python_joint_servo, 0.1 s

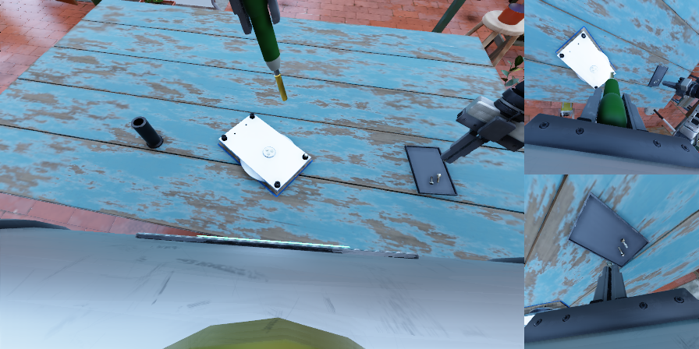R joints 38 70 -41 87 88 -99 -128, 372 -422 843, -23 20 -95, -65 -76 0, 3. L joints 102 28 -81 91 113 -88 -114, 436 31 1080, -7 -34 -94, 2 -94 34, 34. Torso joints 384. Base. Head 4 64. Camera 102 4 1235, 44 3 -90, 7 -100 0
right.servo_j([0.668, 1.215, -0.717, 1.520, 1.538, -1.735, -2.236])
right.gripper.move(0.003)
left.servo_j([1.786, 0.492, -1.410, 1.584, 1.981, -1.538, -1.982])
left.gripper.move(0.034)
torso.move(0.384)
base.move(0.000, 0.000, 0.000)
head.move(0.070, 1.118)

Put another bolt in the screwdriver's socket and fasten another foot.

right.servo_j([0.664, 1.215, -0.714, 1.528, 1.539, -1.724, -2.200])
right.gripper.move(0.000)
left.servo_j([1.786, 0.493, -1.409, 1.584, 1.982, -1.539, -1.982])
left.gripper.move(0.000)
